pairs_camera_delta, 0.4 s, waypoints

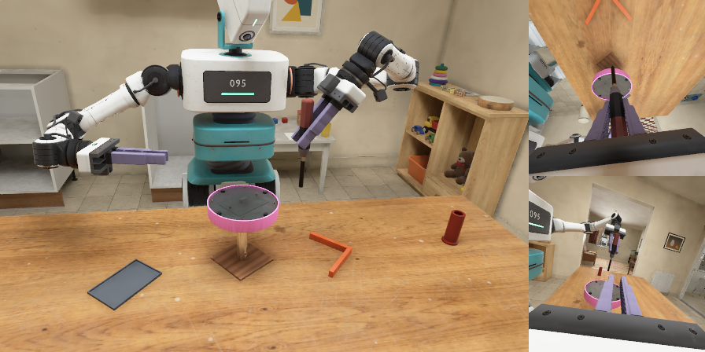R -238 -43 857, 100 4 3, 1 35 -94, 15. L 86 -86 872, -62 76 21, 25 44 -86, 29. Base. Camera 655, 4 -90 -44

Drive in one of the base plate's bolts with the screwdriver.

R: position x=+0 y=+0 z=+0 rotation rx=-0.1 ry=+0.0 rz=-0.1 | L: position x=-59 y=+6 z=-10 rotation rx=-0.9 ry=+3.2 rz=+3.2 grip=-10 | base forward=+0 left=+0 turn_left=+0.0
